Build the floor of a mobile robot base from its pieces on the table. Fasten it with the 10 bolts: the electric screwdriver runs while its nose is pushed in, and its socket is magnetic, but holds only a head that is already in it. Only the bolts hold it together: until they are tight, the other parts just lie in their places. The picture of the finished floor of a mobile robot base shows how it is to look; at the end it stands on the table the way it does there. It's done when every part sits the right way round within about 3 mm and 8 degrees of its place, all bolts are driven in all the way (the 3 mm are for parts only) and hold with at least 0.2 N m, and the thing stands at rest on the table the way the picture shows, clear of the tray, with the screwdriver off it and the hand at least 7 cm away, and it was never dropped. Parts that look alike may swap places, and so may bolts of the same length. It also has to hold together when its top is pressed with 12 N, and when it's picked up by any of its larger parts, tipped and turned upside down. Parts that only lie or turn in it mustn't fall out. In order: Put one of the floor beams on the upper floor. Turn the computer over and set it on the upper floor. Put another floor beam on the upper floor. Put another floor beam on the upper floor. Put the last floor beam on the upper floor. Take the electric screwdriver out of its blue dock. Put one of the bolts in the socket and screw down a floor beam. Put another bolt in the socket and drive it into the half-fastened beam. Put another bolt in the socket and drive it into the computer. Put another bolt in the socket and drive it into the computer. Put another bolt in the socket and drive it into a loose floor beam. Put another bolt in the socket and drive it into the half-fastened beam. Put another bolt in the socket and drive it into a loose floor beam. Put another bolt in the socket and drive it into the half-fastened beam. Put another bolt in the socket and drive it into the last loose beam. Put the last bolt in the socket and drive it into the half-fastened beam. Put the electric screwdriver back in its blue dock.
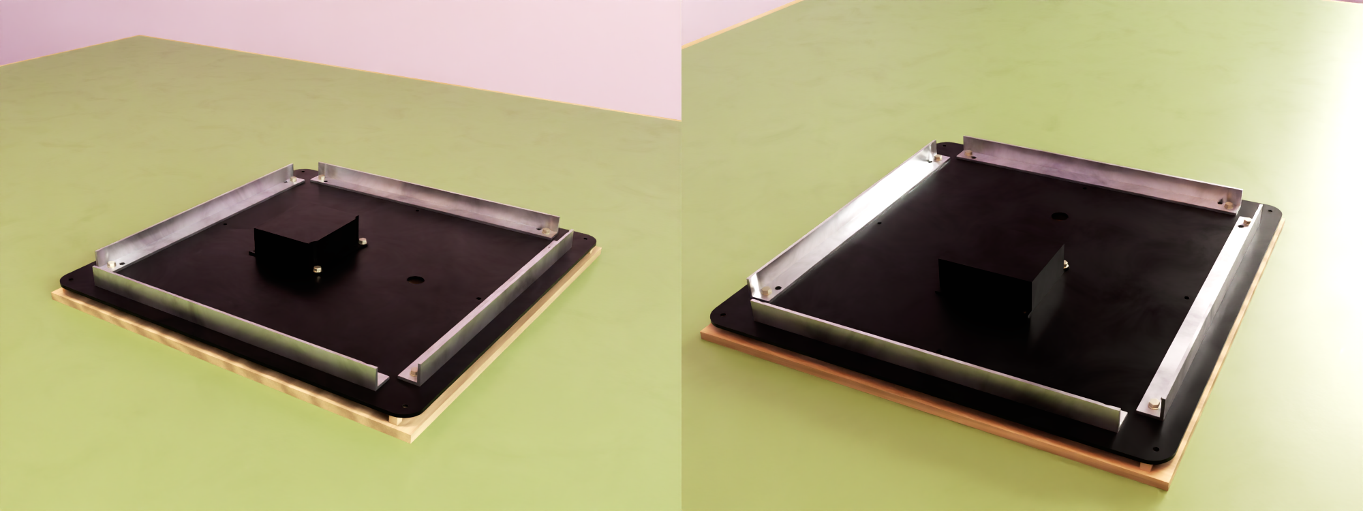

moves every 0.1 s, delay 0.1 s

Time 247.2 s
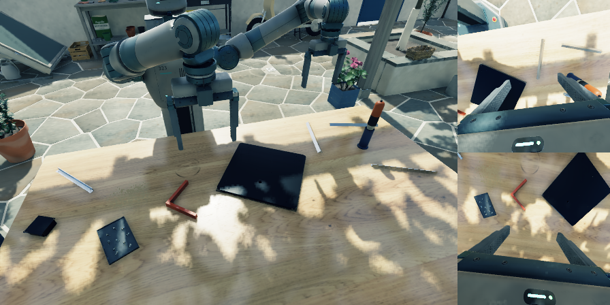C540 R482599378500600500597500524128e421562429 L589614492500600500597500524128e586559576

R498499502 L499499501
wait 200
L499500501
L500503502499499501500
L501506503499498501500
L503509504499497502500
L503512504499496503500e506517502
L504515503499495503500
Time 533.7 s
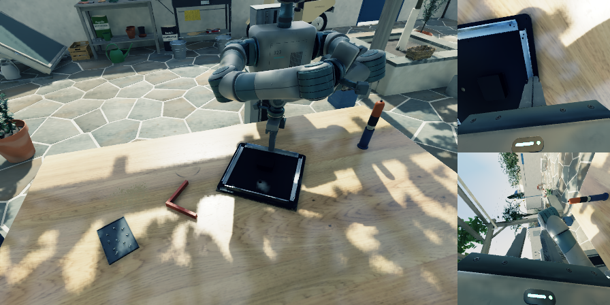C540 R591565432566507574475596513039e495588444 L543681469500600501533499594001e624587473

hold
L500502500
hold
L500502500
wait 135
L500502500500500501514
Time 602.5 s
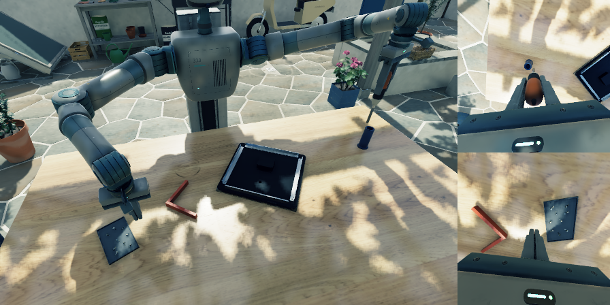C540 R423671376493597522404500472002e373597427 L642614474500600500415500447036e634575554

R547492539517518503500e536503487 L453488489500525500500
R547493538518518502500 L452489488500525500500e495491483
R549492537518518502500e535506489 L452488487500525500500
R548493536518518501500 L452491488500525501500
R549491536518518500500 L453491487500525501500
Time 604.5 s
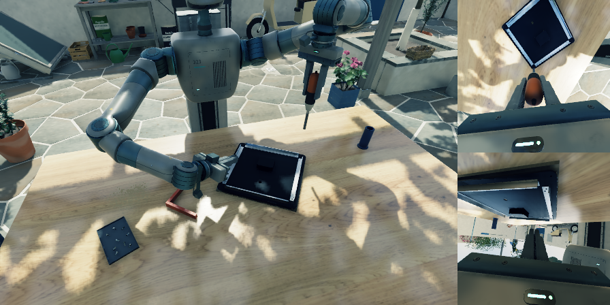C540 R505658432561536571425499566002e389624425 L566606452500600501436499577036e618555517

R521495512505509494500 L453498487499525500500
R511497507503505496500 L452498487500525500500
R505498504 L452498488500526500500
L453498488500525500500e473494466
L453499489500525501500
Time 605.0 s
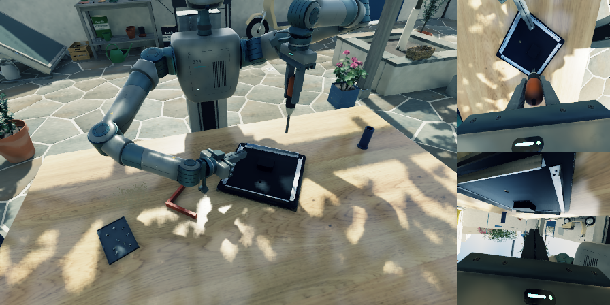C540 R510657435569528567430499572002e388628427 L547606446501600500468500595036e609551503

L454499490500525501500
L453500489500525500500
L453500488499525500500e468497467
L453502488500525500500
L453502488500525500500
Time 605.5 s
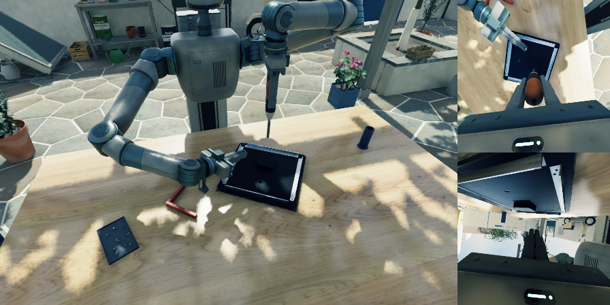C540 R510657435569528567430499572002e388628427 L528607441501600500503500600036e597550489

L455503488500525500500
L460504489500523501500
L467506490499519501500e476505478
L478509493499514501500
L487511495499509500500
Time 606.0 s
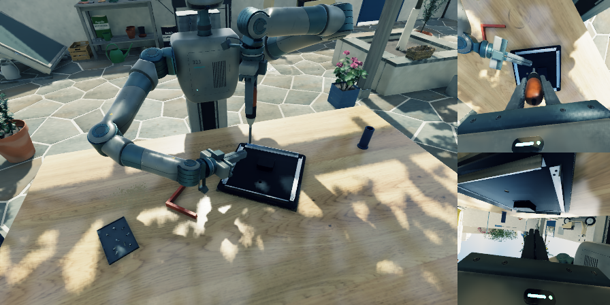C540 R510657435569528567430500572002e388628427 L513610435501600500533499594036e585551478

L495510498500505500500
L499507499
L501503500
hold
hold
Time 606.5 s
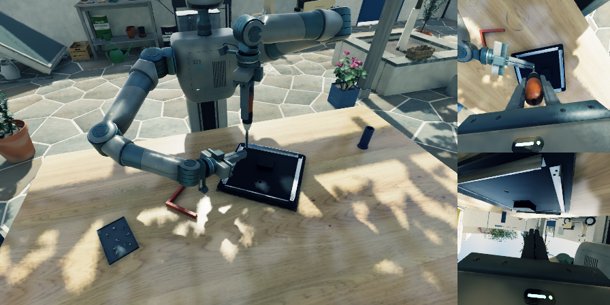C540 R510657435569528567430500572002e388628427 L512613434501600500537499593036e585553477

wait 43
L497501503
L493505505
L492506505
L495505504
R500498501 L498504503
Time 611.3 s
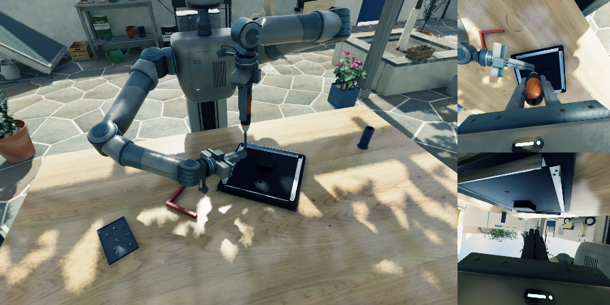C540 R510657435569528567430500572002e388628427 L510616435501600500537499593036e584554476

L500503502
L500503502500496500500
L501501501500490500500
L501501501500474500500
L501500501500457500500e498488505
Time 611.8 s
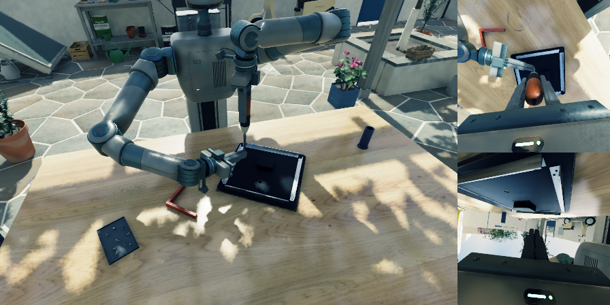C540 R510657435568529567430499572002e388628426 L510617435500600500527499596036e584554476

L501500501500443500500
L500500501500436499500
L500501500500433499500e493480508
L500501500500433499500
L501500500500449500500
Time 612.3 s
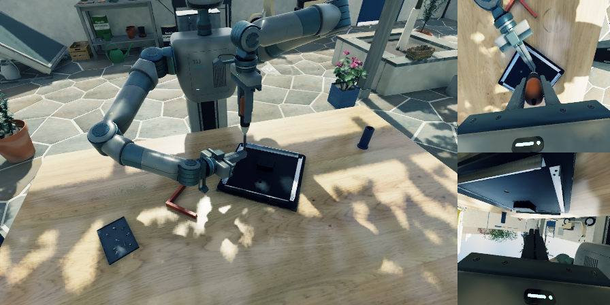C540 R510657435568529567430499572001e388628426 L510617435500600501437499577036e582546479

L500500501499472500500
L500500502500504500500
L500500502500531500500e502511494
L499500502500551500500
L499500502500562500500
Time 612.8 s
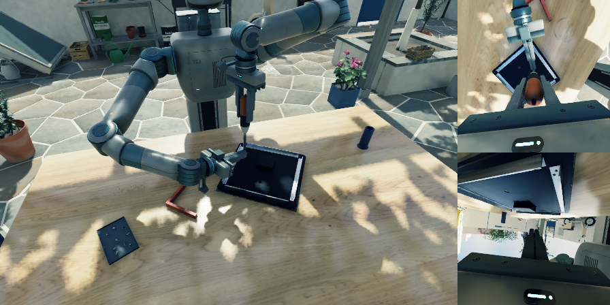C540 R510657435568529567430499572001e388628426 L510617435500600500446500584036e582546480

L500500503500567500500e506525489
L500500503500568501500
L500500503500549501500
L500499502500521501500
L500499501501501501500
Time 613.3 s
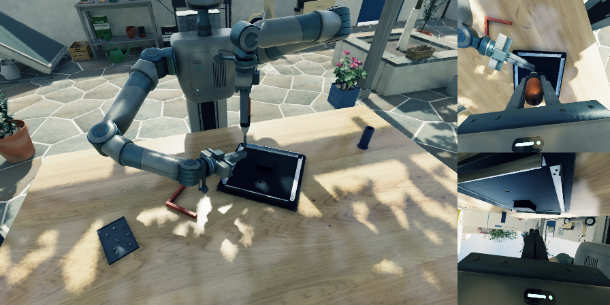C540 R510657435568529567430500572001e388628426 L510617435501600500519500598036e584554476

L499498501
L499498501500497500500
hold
R500499501
hold
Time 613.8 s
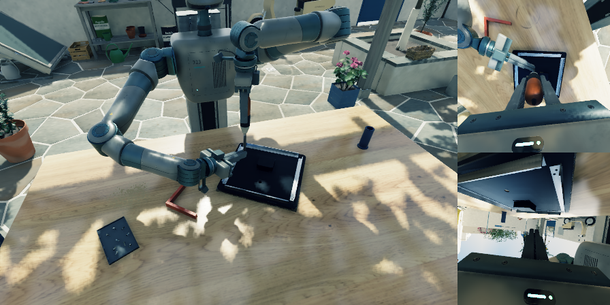C540 R510657435569528567430500572001e388628426 L510617435501600500515500599036e584553476

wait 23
L500496502
hold
hold
hold
hold
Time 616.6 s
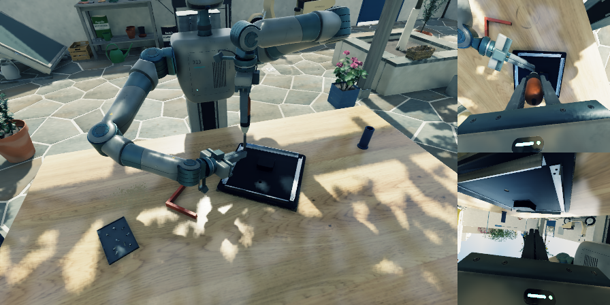C540 R510656435569528567430500572001e387628426 L510617436501600500515500599036e584553476

L500497501
hold
hold
hold
hold
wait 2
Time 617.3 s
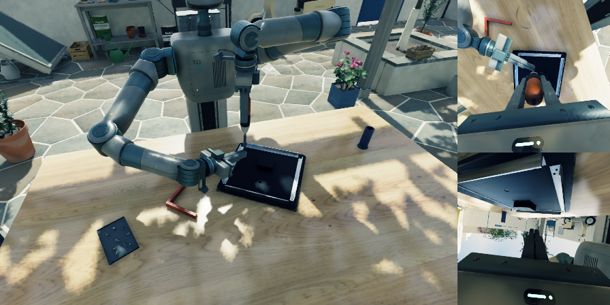C540 R510656435569528567430500572001e387628427 L510617435501600500515500599036e584553476

hold
hold
hold
hold
hold
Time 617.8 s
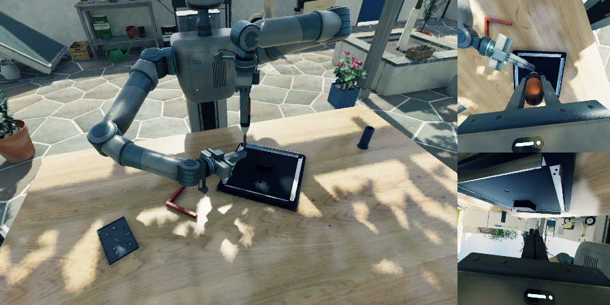C540 R510657435569528567430500572001e387628427 L510617435501600500515500599036e584553476

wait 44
R500500501500500500515
R500500501500500500508
hold
hold
R499499501
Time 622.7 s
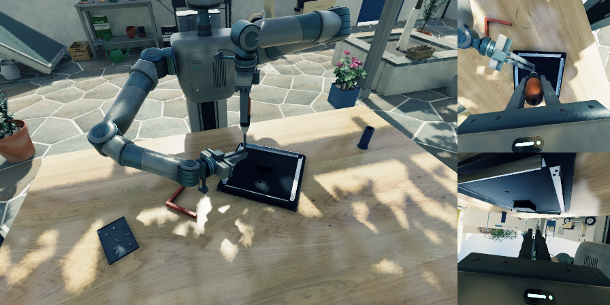C540 R510657435569528567430499572008e387629427 L510617435500600500515500599036e584553476

R497500499
R492501495499501500500
R484503488499502501500
R475504480498504502505 L499499501
R464506473496507505500e473487505 L497501498
R455507468494510507500 L493505493
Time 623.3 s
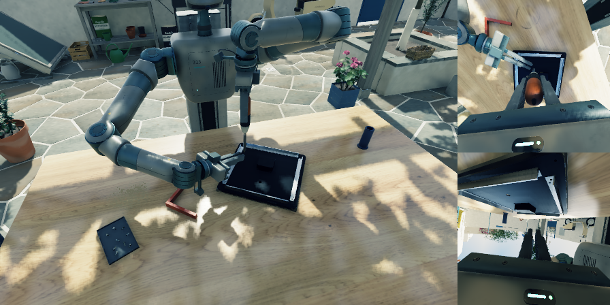C540 R505658430570530565432500574008e382627428 L510617435500600500515500599036e584553476

R447507466492514510500 L486511485e484506486
R442507464491516512500 L479517478
R439507462491518514500 L472524470
R438507462492519515500 L468528466
R438507462493519515500 L469531465
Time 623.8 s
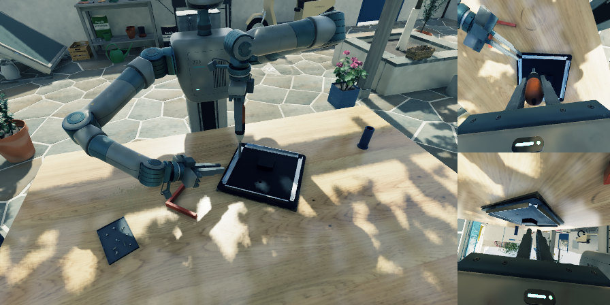C540 R483662415576547545449500586013e361616435 L502624427501600501515499599036e574558468

R439506463493519515500 L473531469
R438505462494519516500 L481530477
R437505462495519517500 L488527485e484517487
R437505462496520517500 L494523493
R437506464496520517500 L498519497
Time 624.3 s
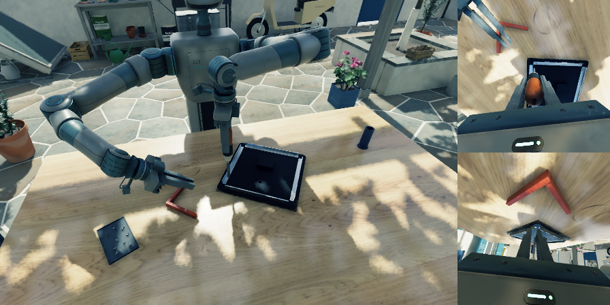C540 R457665399572566520475499597013e345605444 L493637416501600500515500599036e565565461

R437507465497520517500 L499513500
R436507465498519518500 L500508501
R437506464500519518500 L501503501
R436506464501519518500e497484503
R435504465501520517500
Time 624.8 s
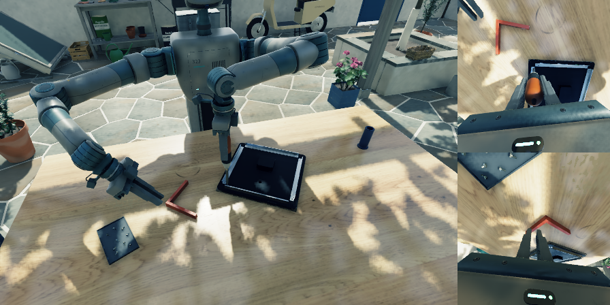C540 R431668383557582499502499600013e339598449 L492642415501600500515500599036e565568460

R433503466502519517500
R434505467503519517500
R439507468504518516500
R448511473504516514500
R459515480503512511500
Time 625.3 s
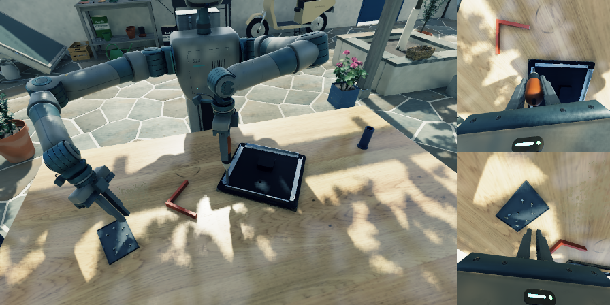C540 R405671368535593490529499596013e340594448 L493642415501600500515500599036e565567460

R472519488502508508500
R484520494501505505500
R493517498
R497512499e505502495
Le497503500
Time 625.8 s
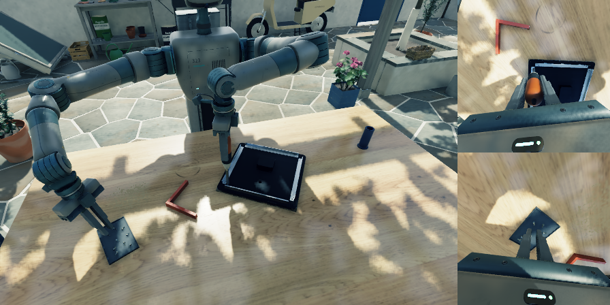C540 R395678364526596490539499592013e342596446 L493642415501600500515500599036e565567460

Re504499497
hold
hold
hold
R501498502
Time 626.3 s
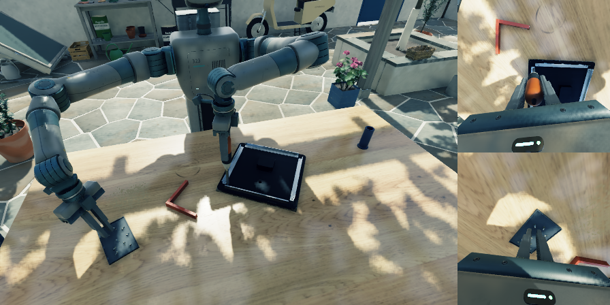C540 R395680363526596490539499592013e342596446 L493642415500600500515500599036e565567460

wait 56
R501499501500499501500 L500498501
R501500501501498503500 L499498500
R501503501502495507500 L499499498
R501506501504492511500 L499499498
R502508501504490513500 L500500498
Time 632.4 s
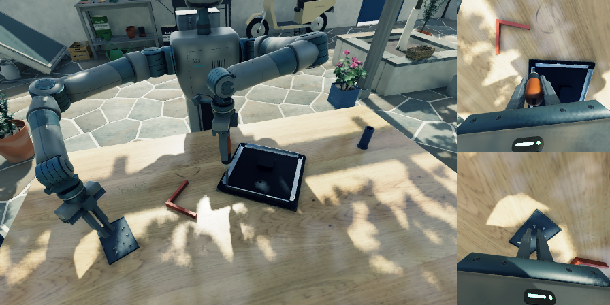C540 R395680363522597492536500593013e345595444 L492642415501600500515500599036e564567460

R502509502504491511500 L500500500
R501509502502494508500 L500501501
R500507502
R500505502 L500501502
hold
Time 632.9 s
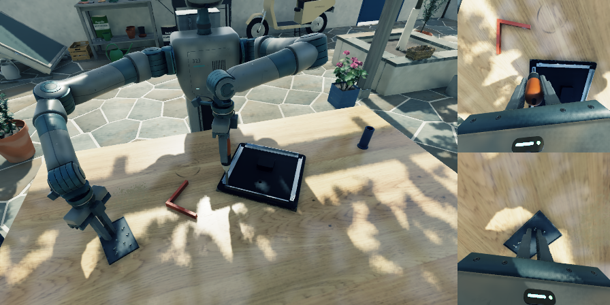C540 R395684364511599497527500596013e351595439 L492643414501600500515500599036e564568459

hold
L501499501
hold
hold
hold
hold
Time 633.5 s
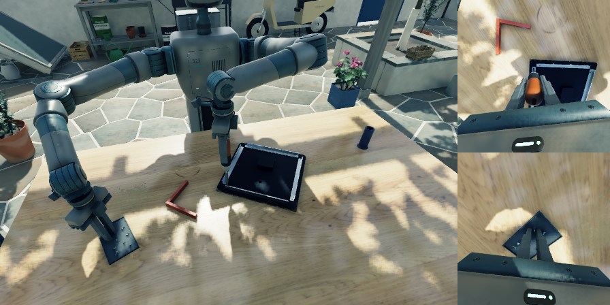C540 R395685364510599497527500596013e351595439 L492644414501600500515500599036e564568459

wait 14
R501499501500500500487
L501502502
L501505501
L501507501
L501506501
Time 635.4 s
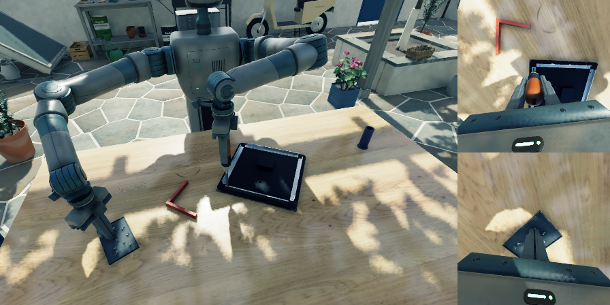C540 R396685364510599498527500596001e351595439 L492644414501600500515500599036e564569459

hold
L501504501
L501504501
hold
hold
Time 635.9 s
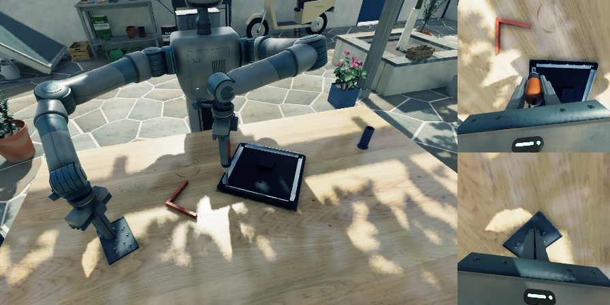C540 R396685364510599497527500596002e351595439 L492645414501600500515500599036e564569459

L501504501
hold
L501504501
L501504501
hold
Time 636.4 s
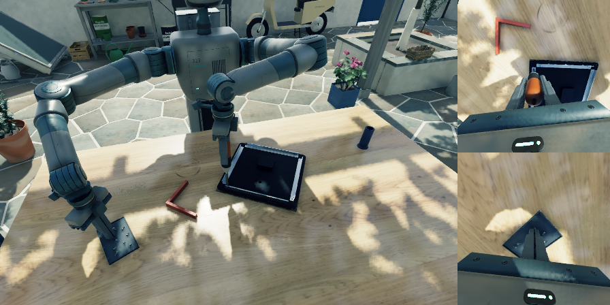C540 R396685364510599497527500596002e351595439 L492645414501600500515500599036e564570459

L501505501
hold
hold
hold
hold
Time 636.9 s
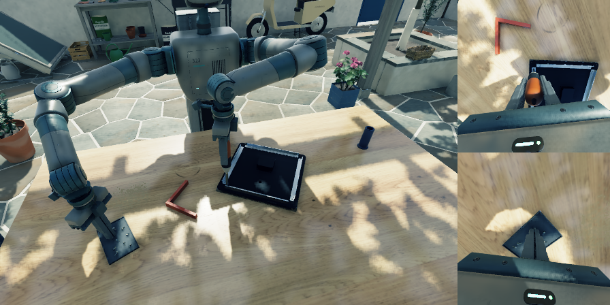C540 R396685364510599497527500596002e351595439 L492646414501600500515500599036e564570459

hold
hold
hold
hold
hold
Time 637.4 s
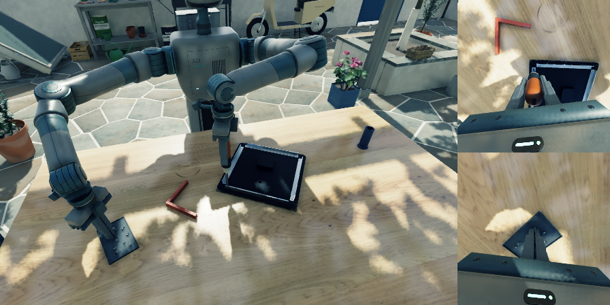C540 R396685364510599497527500596002e351595439 L492646414501600500515500599036e564570459

hold
hold
hold
hold
hold
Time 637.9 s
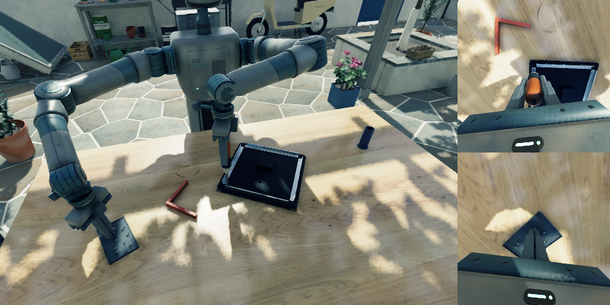C540 R396685364510599498527500596002e351595439 L492646414501600500515500599036e564570459

hold
hold
hold
hold
hold
